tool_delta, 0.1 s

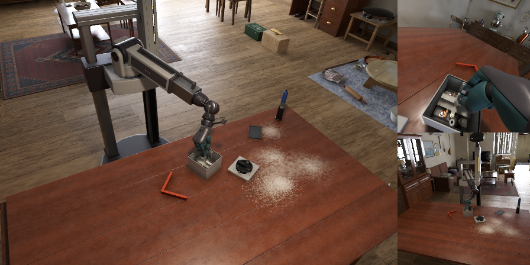R 72 1049 1042, 23 95 -22, -71 1 -70, 0, tips 15 43 121, 16 57 121, 6 33 76, -8 30 68, -17 31 61. Base. Camera 1919, 2 66 75, 100 -3 0

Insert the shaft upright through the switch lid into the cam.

R499501505t501505498i501496499m500500501r500500499l500500502 B500500500
